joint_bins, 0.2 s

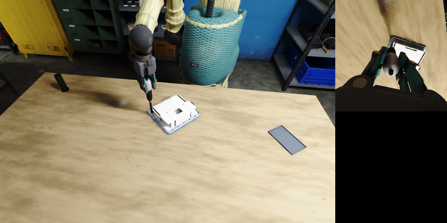R joints 161 -9 13 100 6 -61 125, 688 -32 213, -3 1 -100, -92 39 3, 33. Torso joints 394. Base. Camera 1216 382 750, -59 -34 -73, -50 87 -1

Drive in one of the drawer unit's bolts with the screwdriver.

128 128 128 129 128 129 128 0 128 128 128 128
